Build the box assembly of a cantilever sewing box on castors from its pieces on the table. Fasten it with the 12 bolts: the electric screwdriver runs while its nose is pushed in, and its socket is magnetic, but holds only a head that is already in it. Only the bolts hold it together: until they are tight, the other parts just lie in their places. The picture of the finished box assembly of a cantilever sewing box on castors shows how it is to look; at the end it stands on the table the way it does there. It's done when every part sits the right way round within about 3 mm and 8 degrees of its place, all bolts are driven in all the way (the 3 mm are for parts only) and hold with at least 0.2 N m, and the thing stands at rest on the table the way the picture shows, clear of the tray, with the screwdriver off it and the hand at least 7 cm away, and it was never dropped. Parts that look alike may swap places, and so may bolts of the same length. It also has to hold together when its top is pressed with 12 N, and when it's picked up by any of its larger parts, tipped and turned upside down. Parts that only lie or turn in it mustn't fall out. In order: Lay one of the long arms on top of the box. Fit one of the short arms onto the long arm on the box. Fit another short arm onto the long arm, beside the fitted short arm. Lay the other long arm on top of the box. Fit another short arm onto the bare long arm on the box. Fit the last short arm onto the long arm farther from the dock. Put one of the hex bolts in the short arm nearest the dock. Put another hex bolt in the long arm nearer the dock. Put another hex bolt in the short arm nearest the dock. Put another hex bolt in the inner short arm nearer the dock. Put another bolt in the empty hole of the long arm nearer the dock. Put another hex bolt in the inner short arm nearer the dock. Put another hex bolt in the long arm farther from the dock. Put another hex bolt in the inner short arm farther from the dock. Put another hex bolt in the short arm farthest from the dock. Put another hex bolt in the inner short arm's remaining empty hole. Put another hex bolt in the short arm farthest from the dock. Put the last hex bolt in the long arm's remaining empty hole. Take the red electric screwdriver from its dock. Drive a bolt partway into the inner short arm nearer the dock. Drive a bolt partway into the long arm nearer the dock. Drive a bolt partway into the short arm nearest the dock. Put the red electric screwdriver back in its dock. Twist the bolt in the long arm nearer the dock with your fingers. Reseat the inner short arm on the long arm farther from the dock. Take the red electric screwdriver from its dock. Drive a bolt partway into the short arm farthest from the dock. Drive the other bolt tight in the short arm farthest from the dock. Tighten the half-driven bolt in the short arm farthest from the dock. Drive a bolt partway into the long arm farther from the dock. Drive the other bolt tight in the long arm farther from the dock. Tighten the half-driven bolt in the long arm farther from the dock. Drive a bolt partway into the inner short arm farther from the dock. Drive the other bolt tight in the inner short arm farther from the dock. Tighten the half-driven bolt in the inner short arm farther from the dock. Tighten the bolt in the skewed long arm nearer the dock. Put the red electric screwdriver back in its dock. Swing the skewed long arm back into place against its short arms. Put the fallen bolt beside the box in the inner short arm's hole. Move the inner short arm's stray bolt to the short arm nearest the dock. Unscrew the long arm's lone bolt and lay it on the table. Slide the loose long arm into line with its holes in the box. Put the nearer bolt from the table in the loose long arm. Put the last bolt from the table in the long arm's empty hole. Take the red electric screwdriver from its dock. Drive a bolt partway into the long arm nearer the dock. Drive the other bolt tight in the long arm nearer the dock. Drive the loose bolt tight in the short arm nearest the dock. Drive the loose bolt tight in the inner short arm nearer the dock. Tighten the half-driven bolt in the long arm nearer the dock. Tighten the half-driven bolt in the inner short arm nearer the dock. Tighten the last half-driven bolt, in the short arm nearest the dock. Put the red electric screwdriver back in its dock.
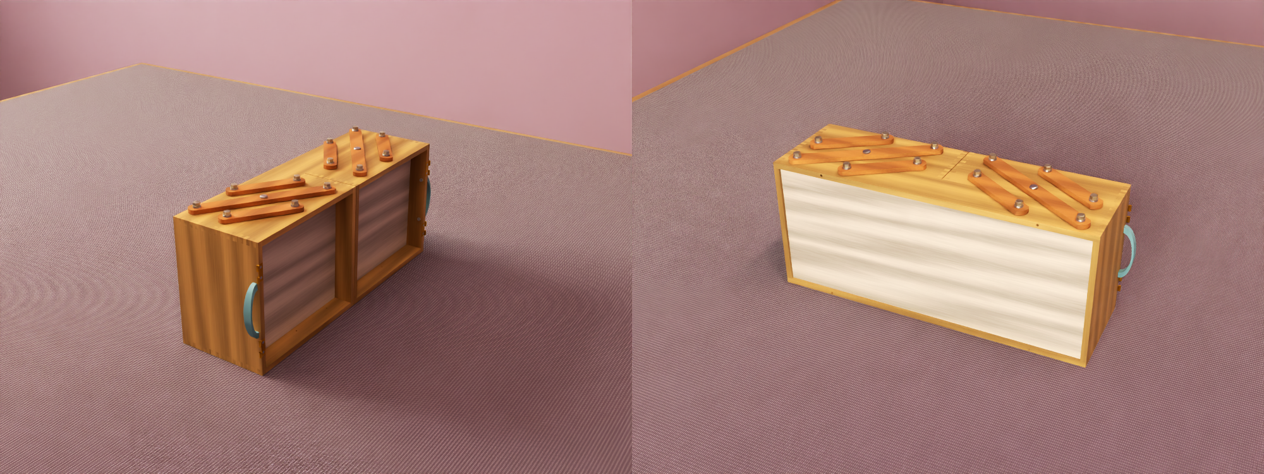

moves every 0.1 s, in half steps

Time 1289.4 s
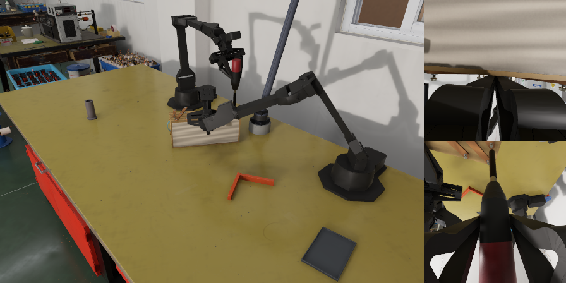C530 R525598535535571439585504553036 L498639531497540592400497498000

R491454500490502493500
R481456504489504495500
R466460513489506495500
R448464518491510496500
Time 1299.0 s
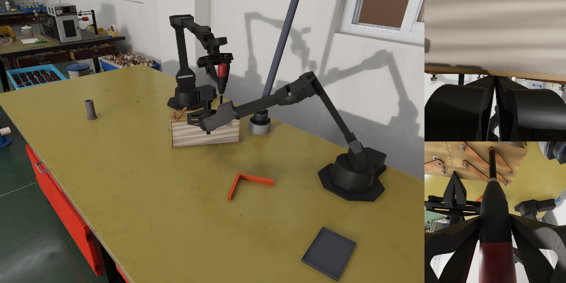C530 R511605540529572437588504546035 L498639531497540592400497498000

hold
R500494500498500499500
R501466494491500496500
R501448492487500494500
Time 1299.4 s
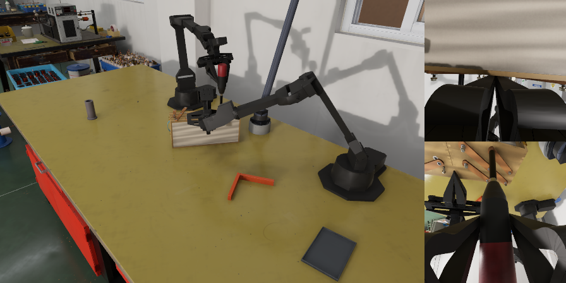C530 R511604540529572437588504546035 L498639531497540592400497498000

R501440492485500493500
R501436492
R501432492
R501432494487500494500
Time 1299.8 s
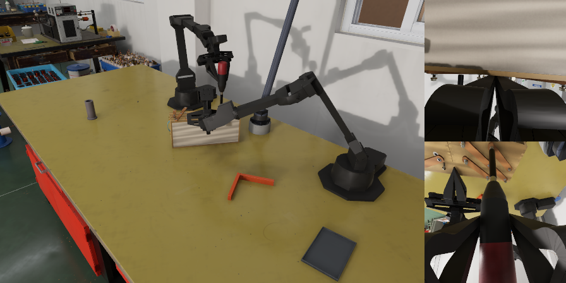C530 R511603540530571437588504546035 L498639531497540592400497498000

R499438497
R498440499491500496500
R498442499
R499444497
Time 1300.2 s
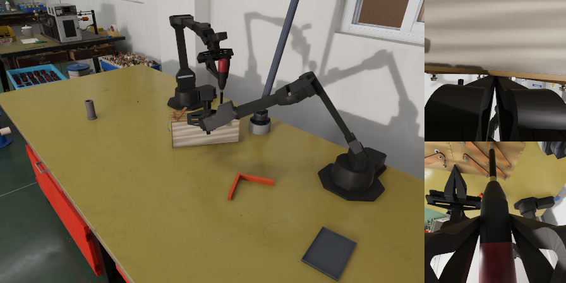C530 R511600540530572437589504546035 L498639531497540592400497498000

hold
hold
hold
hold
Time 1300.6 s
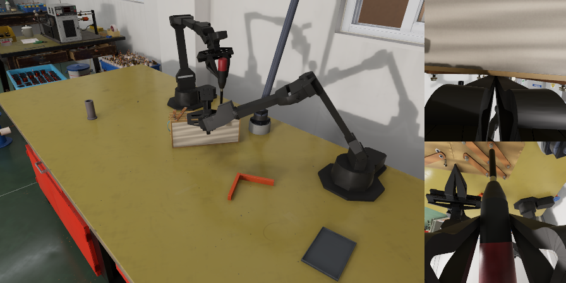C530 R511599540530572437588504546035 L498639531497540592400497498000

hold
hold
hold
hold
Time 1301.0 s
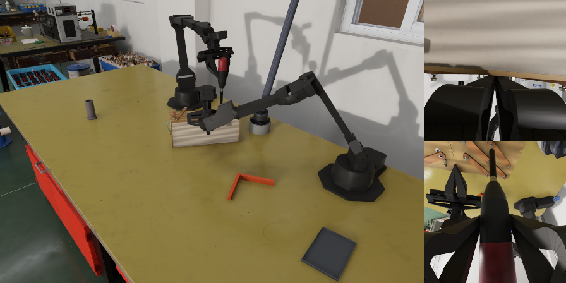C530 R511599540530572437589504546035 L498639531497540592400497498000

hold
hold
hold
hold
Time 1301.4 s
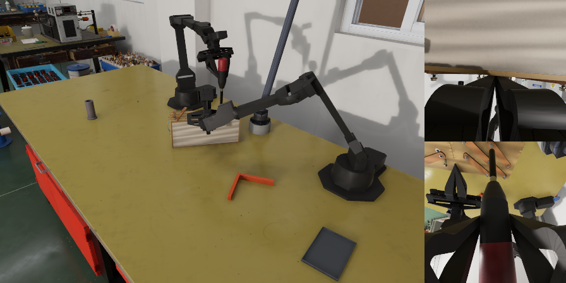C530 R511599540530572437589504546035 L498639531497540592400497498000

hold
hold
hold
hold
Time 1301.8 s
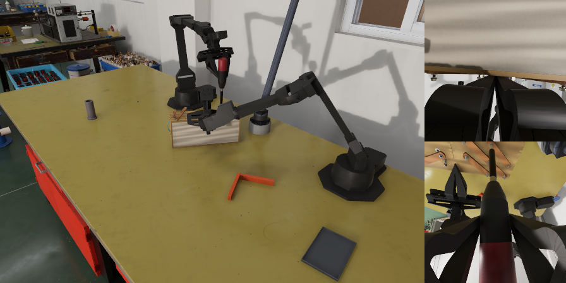C530 R511599540530572437589504546035 L498639531497540592400497498000

hold
hold
hold
hold
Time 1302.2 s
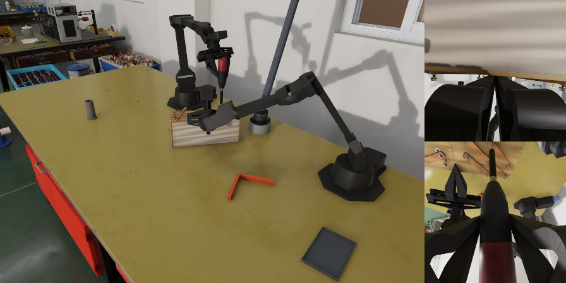C530 R511599540530572437589504546035 L498639531497540592400497498000

hold
hold
hold
hold
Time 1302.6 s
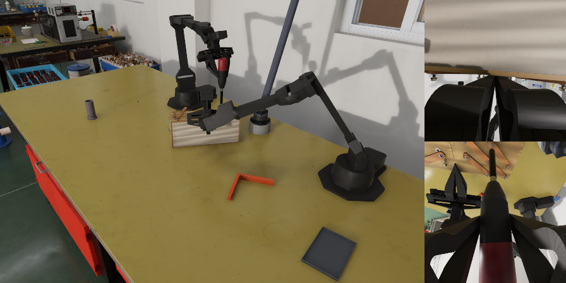C530 R511599540530572437589504546035 L498639531497540592400497498000

hold
hold
hold
hold
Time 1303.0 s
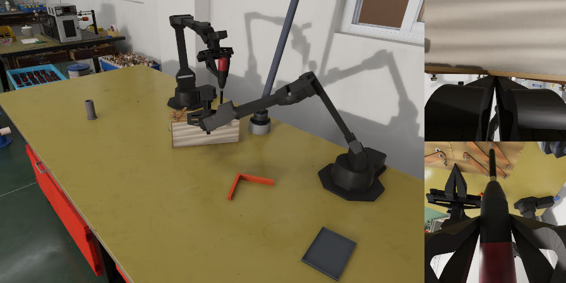C530 R511599540530572437589504546035 L498639531497540592400497498000

hold
hold
hold
hold
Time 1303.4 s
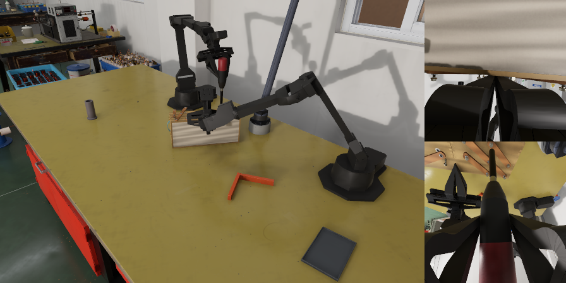C530 R511599540530572437589504546035 L498639531497540592400497498000

hold
hold
hold
hold
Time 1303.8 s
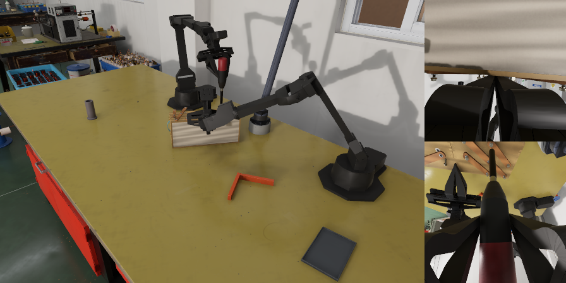C530 R511599540530572437589504546035 L498639531497540592400497498000

hold
hold
hold
hold
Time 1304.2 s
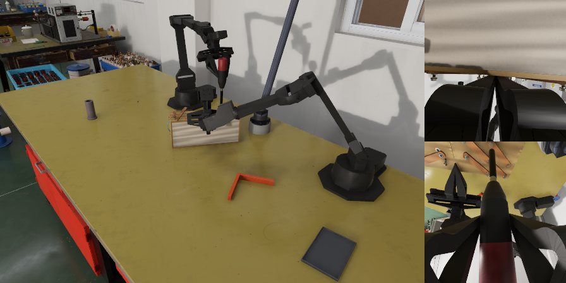C530 R511599540530572437589504546035 L498639531497540592400497498000

hold
hold
hold
hold
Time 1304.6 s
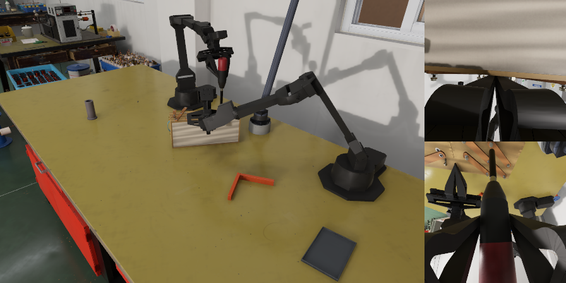C530 R511599540530572437589504546035 L498639531497540592400497498000

hold
hold
hold
hold
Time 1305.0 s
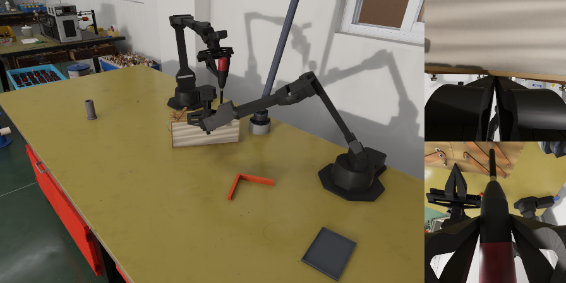C530 R511599540530572437589504546035 L498639531497540592400497498000

hold
hold
hold
hold
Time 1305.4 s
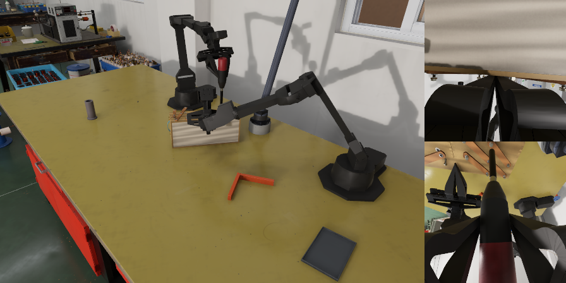C530 R511599540530572437589504546035 L498639531497540592400497498000

hold
hold
hold
hold
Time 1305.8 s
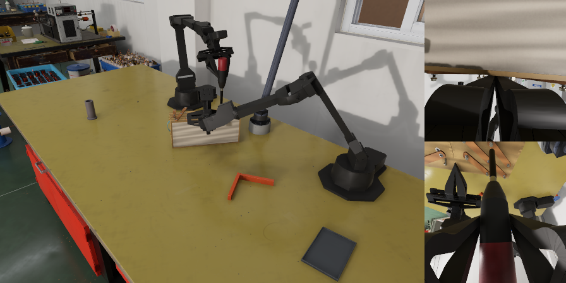C530 R511599540530572437589504546035 L498639531497540592400497498000

R495458498489502495500
R486460496489504495500
R471460496489508495500
R451460491489514495500
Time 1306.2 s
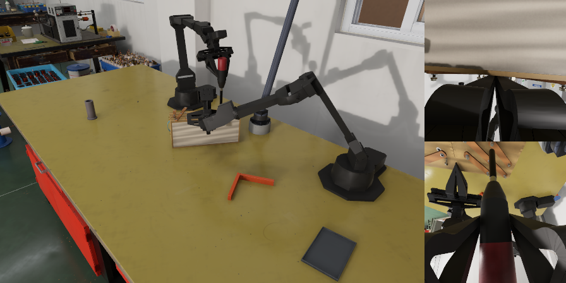C530 R511598540529571436589504546035 L498639531497540592400497498000

R436464491489518495500
R430468491489520495500
R438472492488516497500
R457474494488512497500
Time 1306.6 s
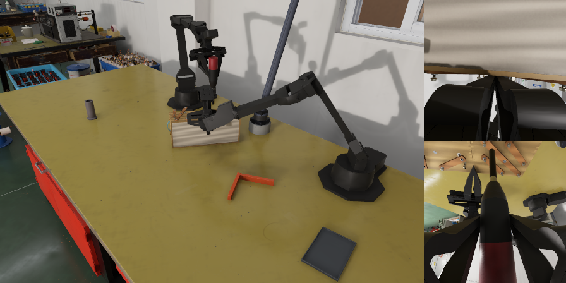C530 R501598538524570433593505537035 L498639531497540592400497498000

R473478497
R487478499
hold
hold
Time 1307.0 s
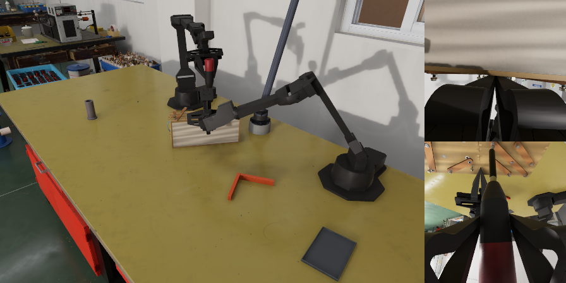C530 R498599538522570432594505535035 L498639531497540592400497498000

hold
hold
hold
hold
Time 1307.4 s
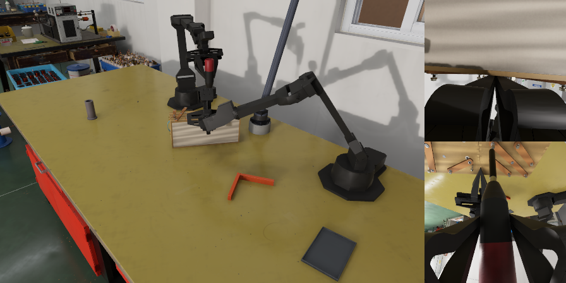C530 R498599538522570432594505535035 L498639531497540592400497498000

hold
hold
hold
hold
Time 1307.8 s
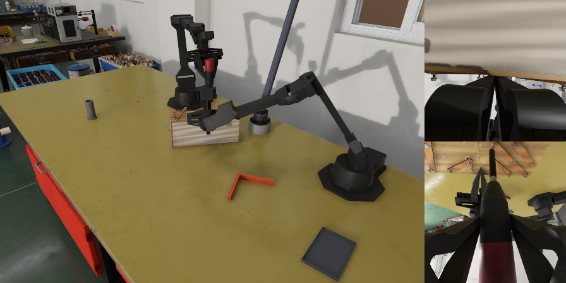C530 R498599538522570432594505535035 L498639531497540592400497498000

hold
hold
hold
hold
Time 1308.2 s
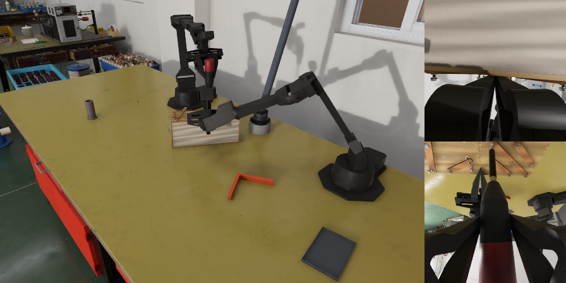C530 R498599538522570432594505535035 L498639531497540592400497498000

hold
hold
hold
hold
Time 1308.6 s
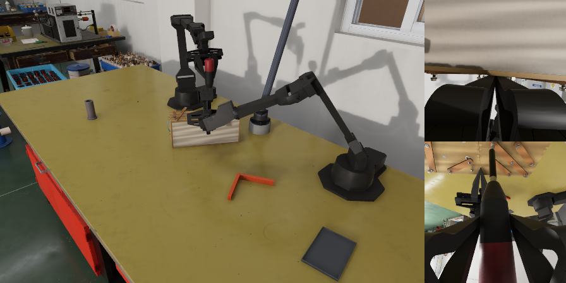C530 R498599538522570432594505535035 L498639531497540592400497498000

hold
hold
hold
hold
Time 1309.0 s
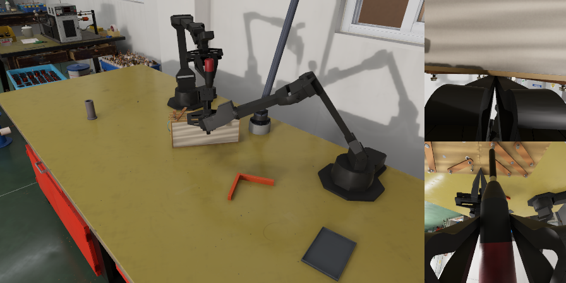C530 R498599538522570432594505535035 L498639531497540592400497498000

hold
hold
hold
hold
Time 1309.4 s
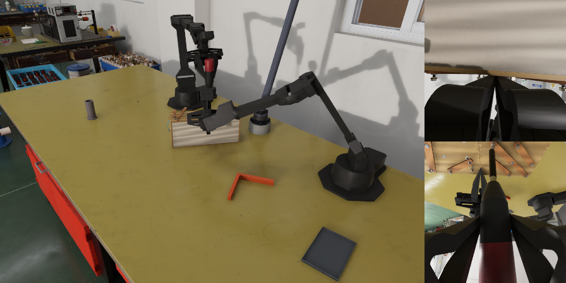C530 R498599538522570432594505535035 L498639531497540592400497498000

hold
hold
hold
hold
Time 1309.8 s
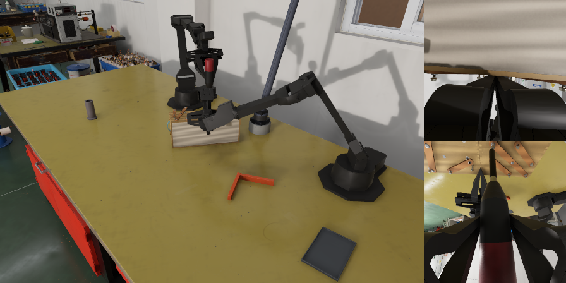C530 R498599538522570432594505535035 L498639531497540592400497498000

hold
hold
hold
hold
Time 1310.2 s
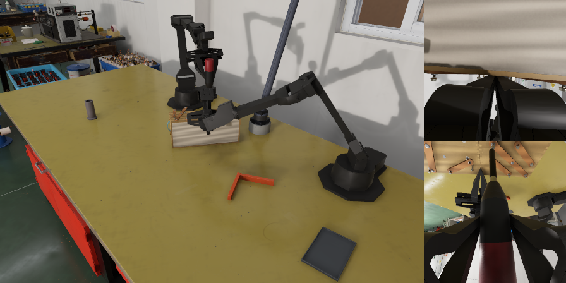C530 R498599538522570432594505535035 L498639531497540592400497498000

hold
hold
hold
hold
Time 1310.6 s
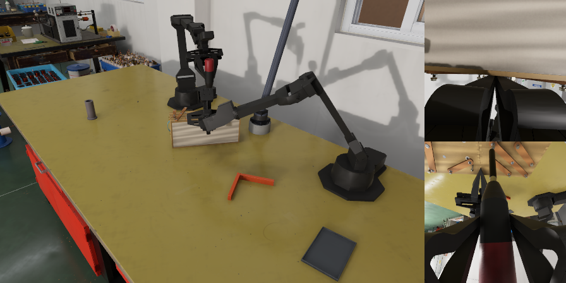C530 R498599538522570432594505535035 L498639531497540592400497498000

hold
hold
hold
hold
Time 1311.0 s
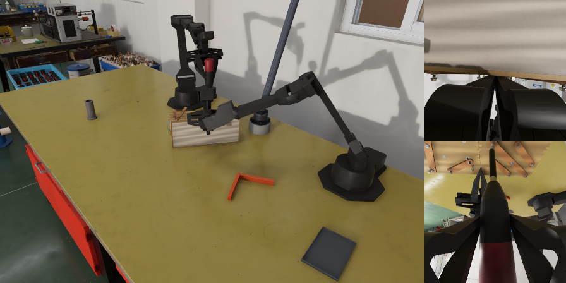C530 R498599538522570432594505535035 L498639531497540592400497498000

hold
hold
hold
R498470499
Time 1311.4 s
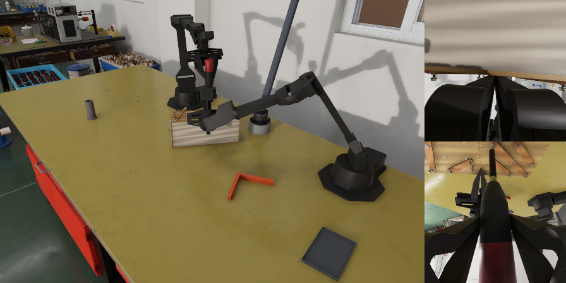C530 R498599538522570432594505535035 L498639531497540592400497498000

R503476499493500497500
R509484500
R509488500495498498500
R512490499
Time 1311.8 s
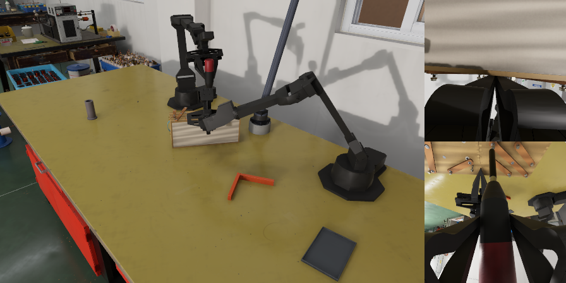C530 R498600538522570432594505535035 L498639531497540592400497498000

R510488498
R508490497
R508490497
R508490497
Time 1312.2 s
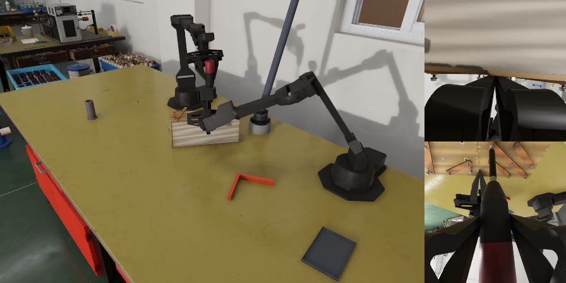C530 R499601538522570432594505535035 L498639531497540592400497498000

R508490497
R507490499
hold
R505488498
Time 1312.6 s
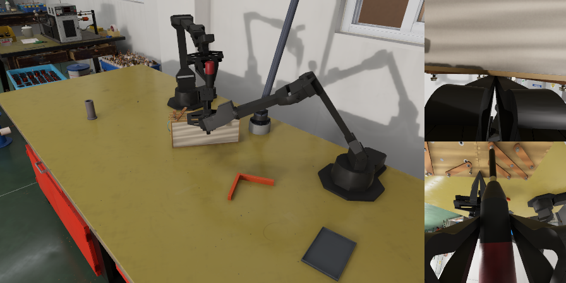C530 R499602538522570432594505535035 L498639531497540592400497498000

hold
R505486498
hold
hold
